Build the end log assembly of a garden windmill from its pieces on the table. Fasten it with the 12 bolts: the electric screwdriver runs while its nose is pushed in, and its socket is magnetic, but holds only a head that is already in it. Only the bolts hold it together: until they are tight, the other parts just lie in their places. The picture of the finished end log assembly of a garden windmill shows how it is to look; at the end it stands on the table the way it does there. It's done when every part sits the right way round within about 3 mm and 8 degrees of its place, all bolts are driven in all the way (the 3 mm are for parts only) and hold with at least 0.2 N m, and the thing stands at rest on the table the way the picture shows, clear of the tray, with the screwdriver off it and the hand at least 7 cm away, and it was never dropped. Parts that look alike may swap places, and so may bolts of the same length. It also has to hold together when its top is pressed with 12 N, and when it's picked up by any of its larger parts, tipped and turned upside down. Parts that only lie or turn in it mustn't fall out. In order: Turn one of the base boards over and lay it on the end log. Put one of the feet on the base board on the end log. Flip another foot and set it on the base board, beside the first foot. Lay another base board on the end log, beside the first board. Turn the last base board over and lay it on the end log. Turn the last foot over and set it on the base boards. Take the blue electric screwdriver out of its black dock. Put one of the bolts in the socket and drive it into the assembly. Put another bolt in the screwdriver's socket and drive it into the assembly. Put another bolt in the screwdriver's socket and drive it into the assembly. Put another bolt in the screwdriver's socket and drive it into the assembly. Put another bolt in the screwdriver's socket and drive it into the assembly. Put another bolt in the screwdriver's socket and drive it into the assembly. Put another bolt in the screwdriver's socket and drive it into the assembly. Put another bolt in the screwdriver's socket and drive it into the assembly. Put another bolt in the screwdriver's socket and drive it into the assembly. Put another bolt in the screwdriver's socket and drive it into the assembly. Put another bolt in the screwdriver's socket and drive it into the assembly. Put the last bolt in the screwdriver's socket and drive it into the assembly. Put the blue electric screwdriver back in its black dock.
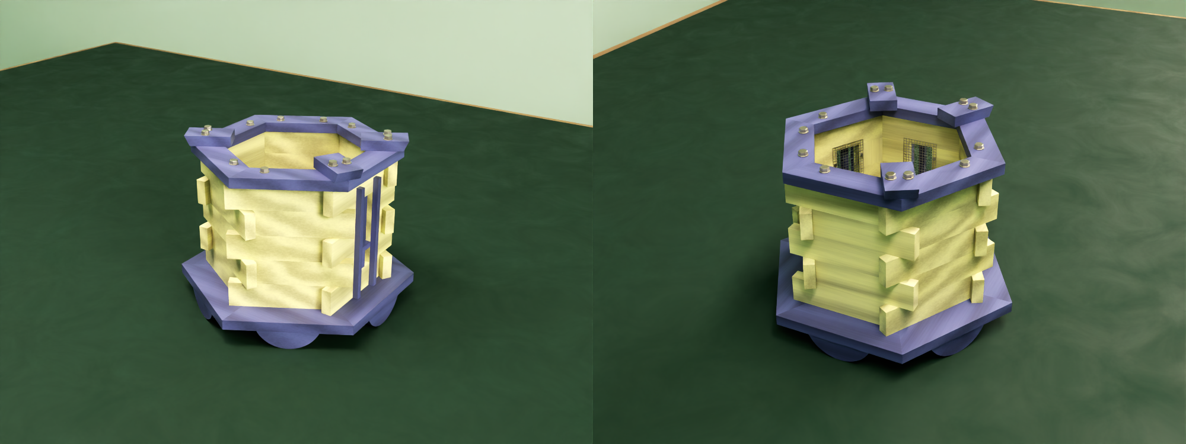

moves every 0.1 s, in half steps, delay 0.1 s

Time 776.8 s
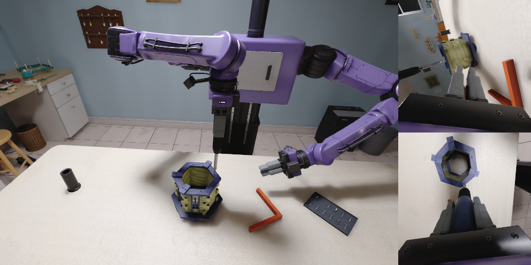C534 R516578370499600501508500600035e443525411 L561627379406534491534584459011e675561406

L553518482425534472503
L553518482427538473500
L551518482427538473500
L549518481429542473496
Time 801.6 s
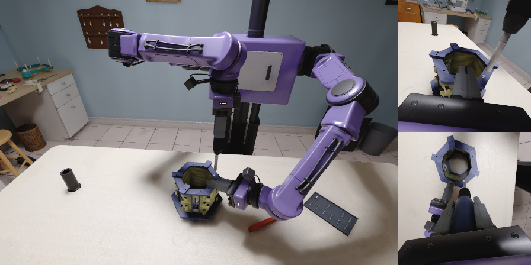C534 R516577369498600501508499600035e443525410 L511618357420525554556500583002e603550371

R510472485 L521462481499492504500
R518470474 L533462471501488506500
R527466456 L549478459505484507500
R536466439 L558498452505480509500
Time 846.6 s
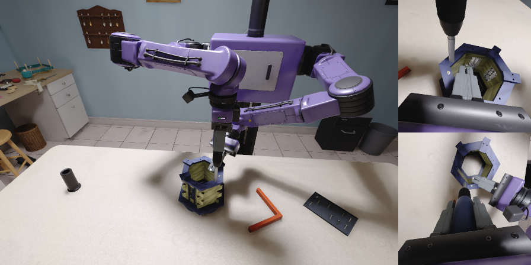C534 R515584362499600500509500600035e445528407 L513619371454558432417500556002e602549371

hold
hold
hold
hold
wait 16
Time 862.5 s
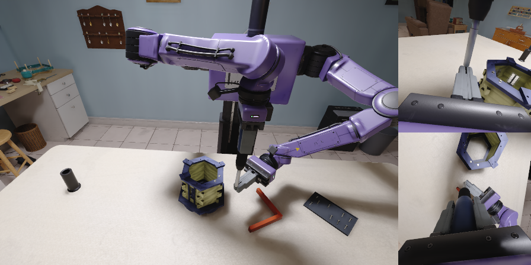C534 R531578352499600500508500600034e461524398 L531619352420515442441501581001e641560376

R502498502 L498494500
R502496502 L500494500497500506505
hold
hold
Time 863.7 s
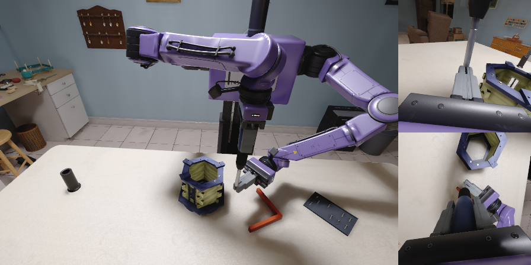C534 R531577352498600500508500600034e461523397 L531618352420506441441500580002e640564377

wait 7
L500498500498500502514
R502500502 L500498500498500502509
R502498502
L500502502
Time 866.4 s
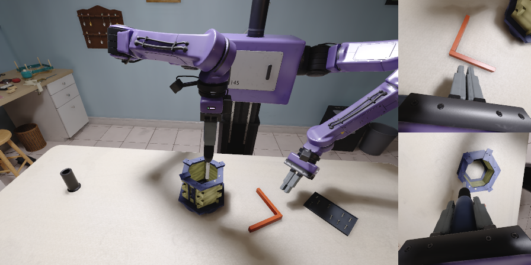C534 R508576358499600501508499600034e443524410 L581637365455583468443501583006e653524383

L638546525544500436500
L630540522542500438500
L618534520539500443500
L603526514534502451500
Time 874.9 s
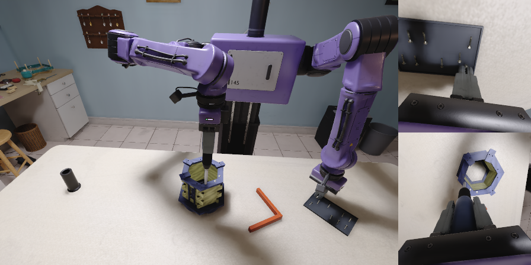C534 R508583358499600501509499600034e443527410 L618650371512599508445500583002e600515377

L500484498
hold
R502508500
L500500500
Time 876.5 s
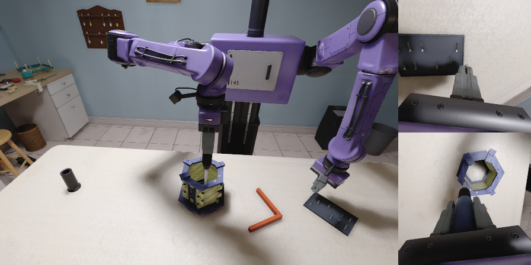C534 R508583358499600501509499600034e443527410 L610640371494599514452485586002e612505380

L377416499513526573500
L375418499509526572500
L372420501507524572500
R500504500 L370426503503524571500
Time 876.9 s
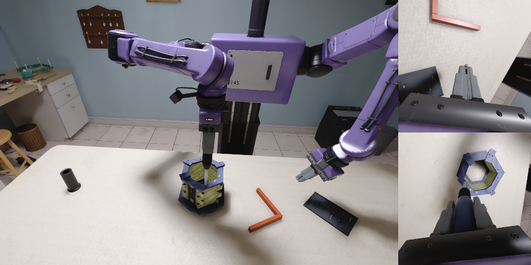C534 R508583358499600501509499600034e443527410 L591627371459588525475463590002e633503384

L370434503499522571500
R500506500 L370442501494522568500
L369450496490520565500
L367456496486518563500
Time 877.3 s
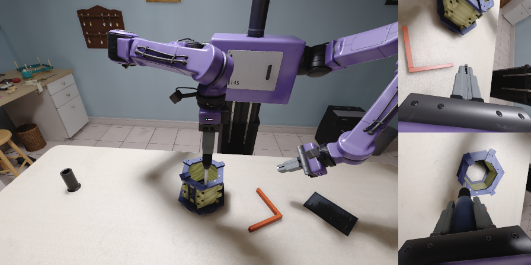C534 R508583358499600501509499600034e443527410 L570616371432566532503459591002e645512384

L369468496483516558500
L371478499480512554500
R500504498 L370486501478512549500
L370490503477510543500
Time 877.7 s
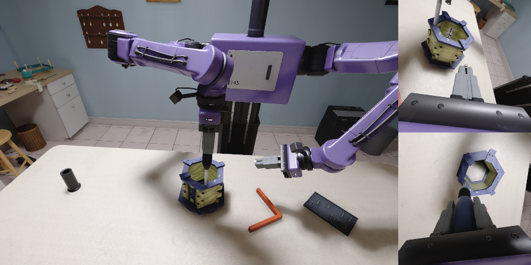C534 R508583358499600501509499600034e443527410 L548610371418544536525472593002e646527378

L376494501476510537500
R500506500 L391502502477506529500
L413516499480504523500
R500504500 L437528501485502516500
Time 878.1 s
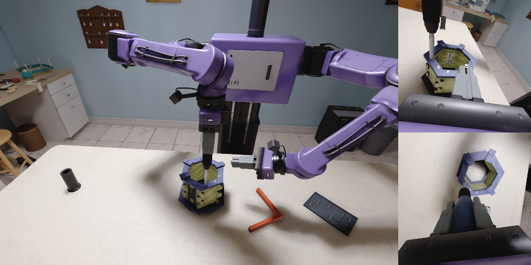C534 R508583358499600501509499600034e443527410 L528609371412530536535491593002e638540373

L464536499
L482538499495500505500
L494534497
R500506500 L498526498
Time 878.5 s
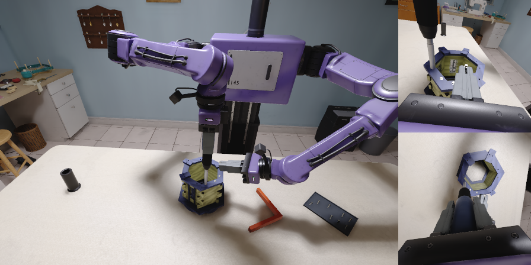C534 R508583358499600501509499600034e443527410 L520614371410526536537499593002e632549372

L500518498
L500512500
R500508500
hold
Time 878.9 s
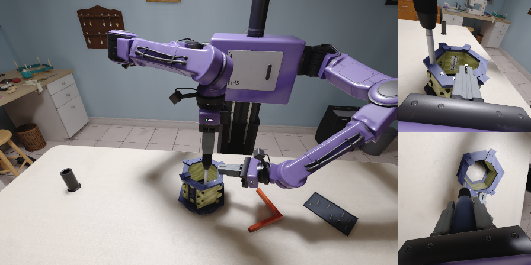C534 R508583358499600501509499600034e443527410 L520618370410526535537500593002e631551372

R500510498
R500510498
hold
R500510500
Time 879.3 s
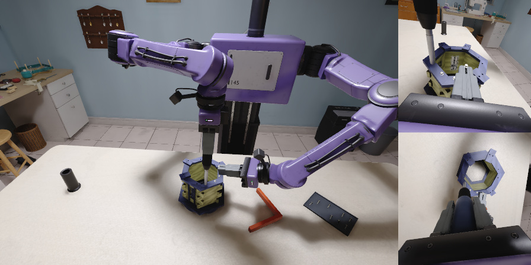C534 R508583358499600501509499600034e443527410 L520618370410526535537501593002e631552372

R500510500
hold
hold
hold
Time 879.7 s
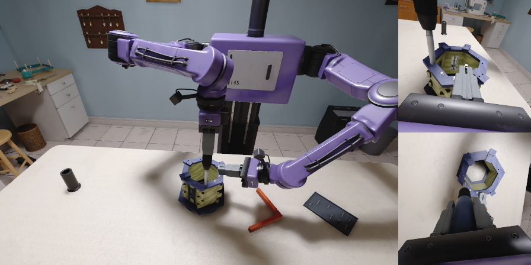C534 R508584358499600501509499600034e443527410 L520618370410526535537501593002e631552372

hold
hold
R500508498
hold
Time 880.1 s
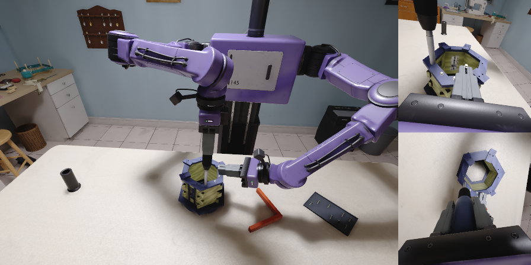C534 R508584358499600501509499600034e443527410 L520618370410526535537501593002e631552372

hold
hold
hold
hold
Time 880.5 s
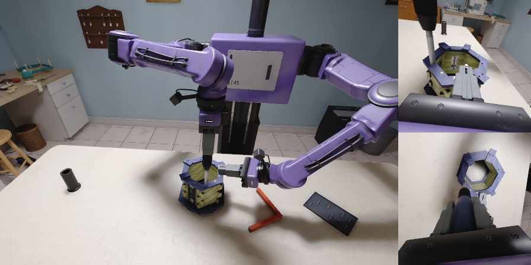C534 R508584358499600501509499600034e443527410 L520618370410526535537501593002e631552372

hold
hold
hold
hold
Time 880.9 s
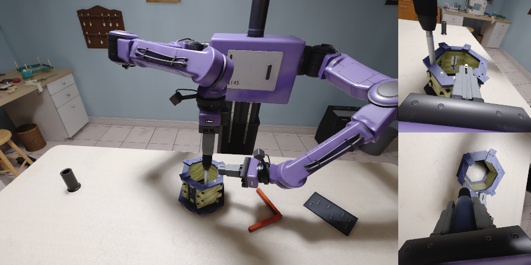C534 R508584358499600501509499600034e443527410 L520618370410526535537501593002e631552372

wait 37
R500504500
R500498500
R500484500
R500470500
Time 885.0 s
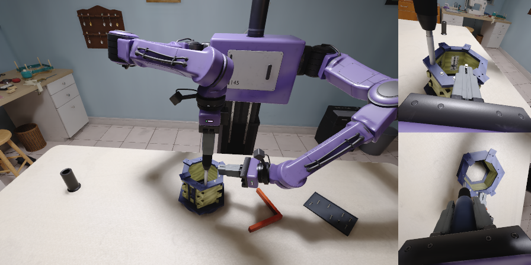C534 R508584358499600501509499600034e443527410 L520618370410526535537501593002e631552372

R500454498 L500500500
R500440498 L500496500
R500448498 L502486500
R502460500 L507476497500500500500
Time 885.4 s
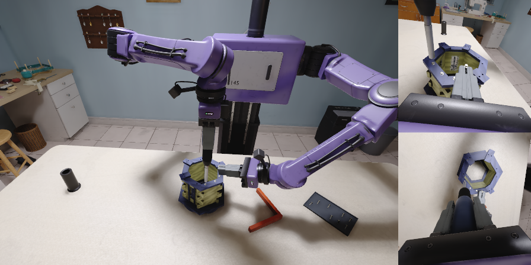C534 R508578357499600501508499600034e443524410 L520618370410526535537500593002e631552372

R512470504 L523466493502502502500
R523474508 L542464490501502504500
R544472515 L562474489503504507500
R563468522e530492476 L576494489503504509500
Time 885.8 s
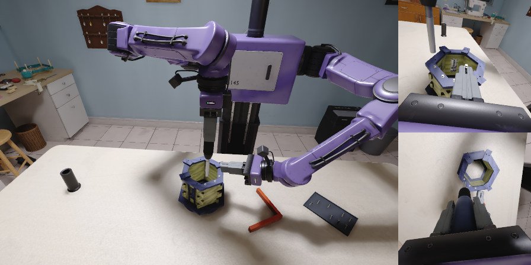C534 R509572358499600501508499600034e444522410 L522613369410525536537500593002e634548372

R581470526 L576516489505506509500
R589476528 L566532492503504509500
R595492529500500498500 L548534493503504507500
R594504533 L529530496
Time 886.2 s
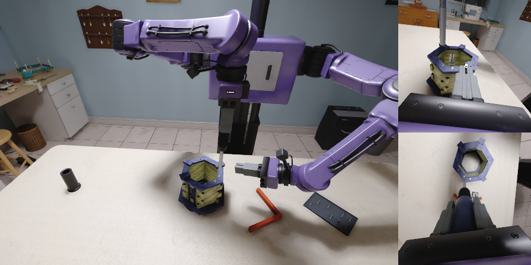C534 R520568361499600501508499600034e450520406 L534614368410520538539500592002e641549375

R586516531 L515518496
R570522529 L506508499
R551522522
R532518515
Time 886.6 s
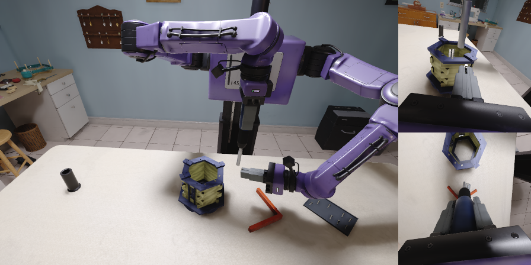C534 R535569366499600501509499600034e458521400 L538617367410518539540500592002e642552375

R517510509
hold
hold
hold
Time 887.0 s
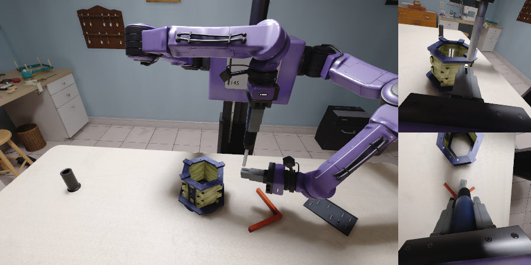C534 R539572368500600501508499600034e461522398 L538617367410518539540500592002e642551375

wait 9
R498498500
R496504499
R494510499
R494516499
R496518499
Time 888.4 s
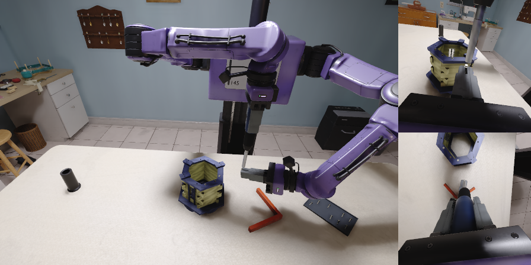C534 R539573368500600501508499600034e460522398 L538617367410518539540500592002e642551375

R498518500
R500516502
R500516502
R497516504 L500496502502500502500
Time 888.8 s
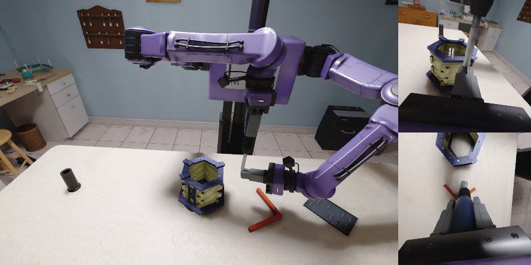C534 R538576368500600501509499600034e460524398 L538618367410519539540500592002e642552375

R498516502 L498494502503500509500
L496494501506500515500
R502508502 L494494501509500522500
R502506500 L494494499509500522500
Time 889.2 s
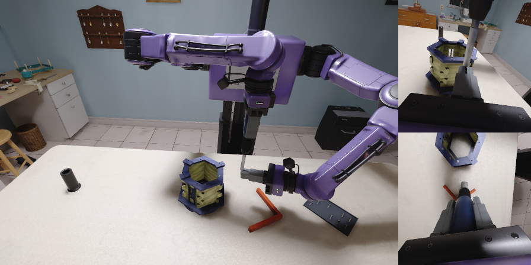C534 R538577368500600501509499600034e459525398 L538618367409515540540500592002e642553376

R502500500 L498496500507500517500
R502496502 L498496500503500509505
L500496502501500504500
hold
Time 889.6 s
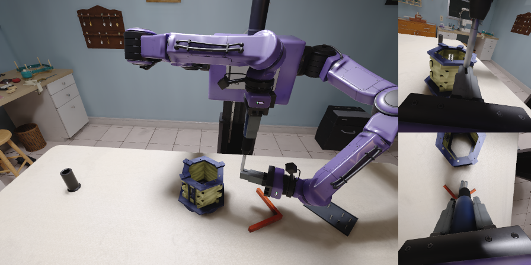C534 R538577368499600501509499600034e460524398 L538618367409506540540500591002e641558376

hold
hold
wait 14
L500498502500500500514
L500498500500500500509
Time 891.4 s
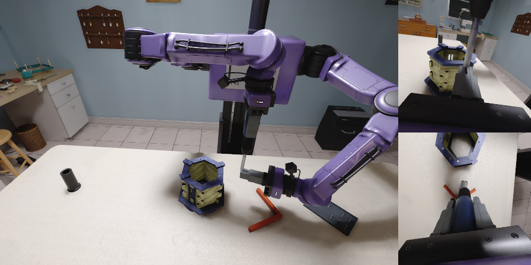C534 R538577368500600501509499600034e460524398 L538618367409506540540500592002e641558376

R502498500
R502492500 L500502500
R502488500 L502502500
R502482500 L507502497
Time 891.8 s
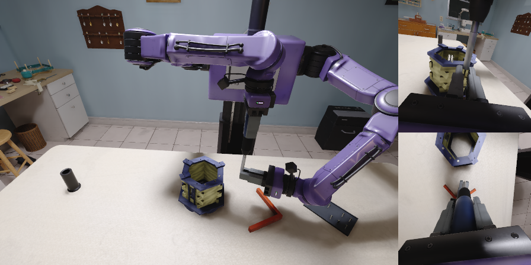C534 R538577368500600500509500600034e460524398 L538618367409506540540500591011e641558376

R498472500 L517502493
R486462498 L534504487492500499500
R469454493 L551508482480500497500
R445456488 L566518480461502492500
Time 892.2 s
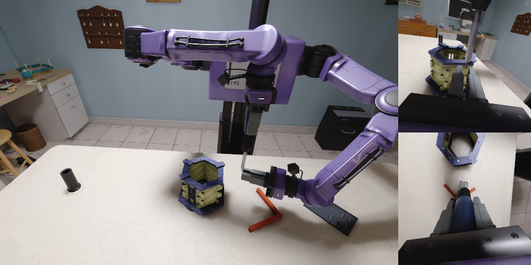C534 R538574368500600501508499600034e460523399 L540618366409506540540501592011e642558377

R422462482 L574528479443504487500
R401476475 L580536478428508483500
R389490471 L582538478422512482500e549456522
R389510471 L582540478418518479500
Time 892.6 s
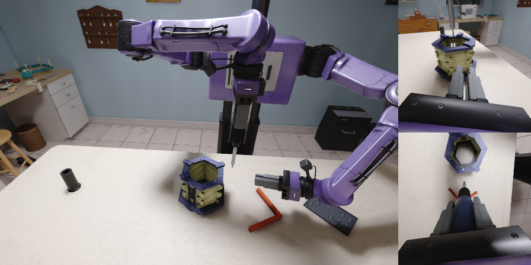C534 R527567365500600501508499600034e453520404 L551622362410522538542523588011e649552379

R397524474 L582540478418522477500
R411534476 L582540478419526476500
R422538478 L584538480421532476503
R442536485 L584536480425536472500
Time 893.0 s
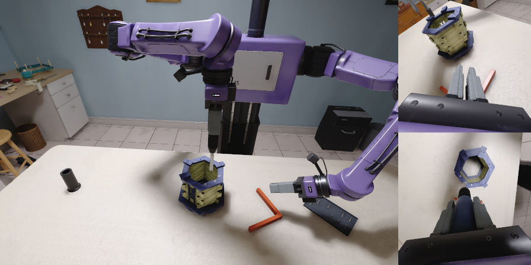C534 R510570360500600501509499600034e443522411 L565628359418549530556554564011e656545383

R459532492 L584534478428540471496
R478524499 L588536477430544469500
R490518500 L592536478432546467500e510458512
L595538476437550464500
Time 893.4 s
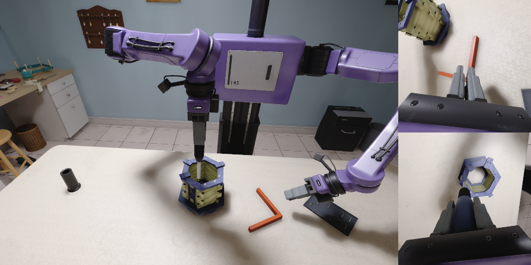C534 R501576358500600501509499600034e439525414 L579634355433572520574562524009e660537385

L595538474441552463500
L595538474445556459500
L593536476450558458500
L592532478454560457500
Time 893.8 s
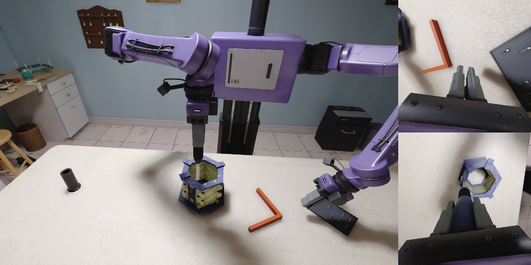C534 R501578358500600501508499600034e439525414 L594640352454588508586547480009e660530386

L590528481458558455500e442446479
L582524482466554458500
L569522484471546461500
L550516487480536471500
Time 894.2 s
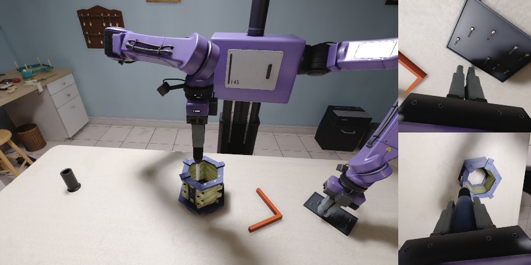C534 R501578358500600501509499600034e439525414 L608645349477597496581517443009e653522384

L534510491487524478500
L519504495
hold
hold
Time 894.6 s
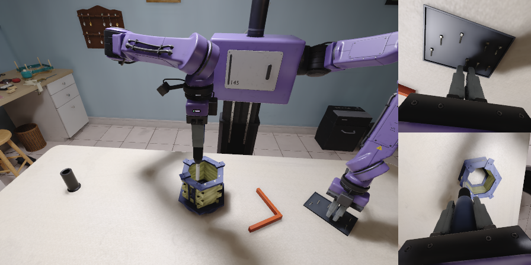C534 R501578358500600501509499600034e439525414 L615647347490599490571500429009e643517380

hold
hold
hold
hold
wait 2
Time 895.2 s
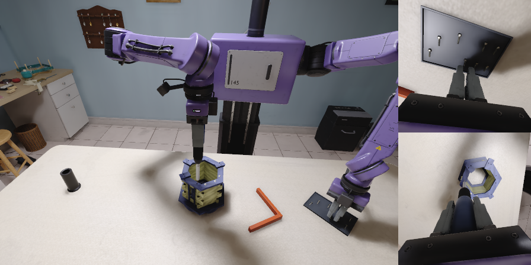C534 R501578358500600501509499600034e439525414 L615647347490599490571500429009e642517380

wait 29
R500500502 L500506502
R498504502 L500514502
R498508502 L500520502
R498510502 L502520502
R500508502 L502516502
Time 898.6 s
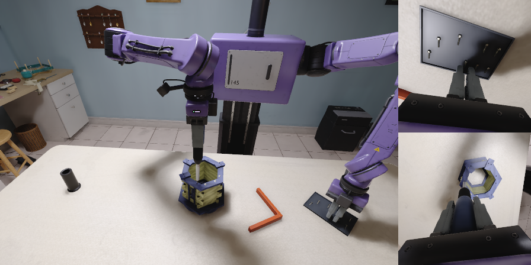C534 R501578358500600501509499600034e439526415 L615649347490599490571500429009e641518379

R499506504 L502514502
R499504504
R499506504 L500506502
hold
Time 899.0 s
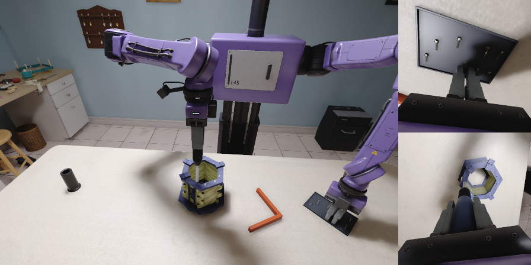C534 R501580358500600500509500600034e438526415 L616652347490599490571500429009e640520378

L500502500
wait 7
R500502502
R500496502
R500494502
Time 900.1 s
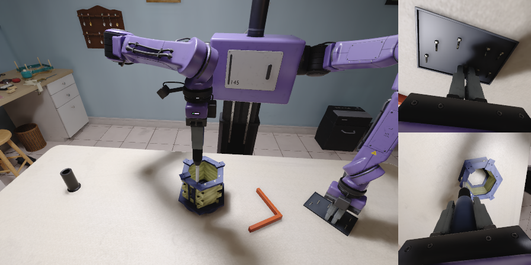C534 R500580359500600500509500600034e438527415 L616652348490599490571500429009e640520378

R500494502
hold
R500498500
R500504500
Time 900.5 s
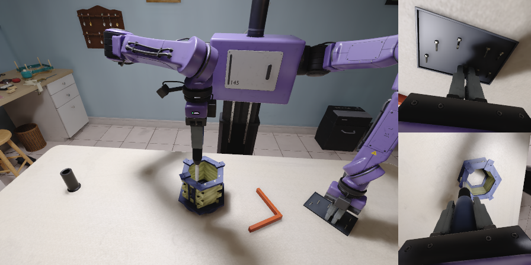C534 R500579359500600501509499600034e438526415 L616652348490599490571500429009e640520378

R500506500
R502506500
hold
R500506500
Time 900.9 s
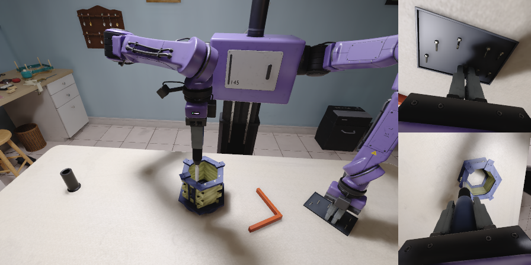C534 R500580359500600501509499600034e438526415 L616652348490599490571500429009e640520378

hold
hold
hold
hold
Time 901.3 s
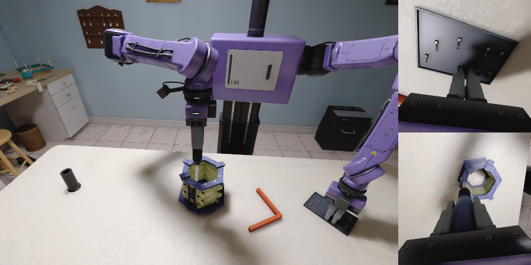C534 R500580359500600501509499600034e438526415 L616652348490599490571500429009e640520377

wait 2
R500502500
R500498500
R500494500
R500494500
R500494498
R502496498
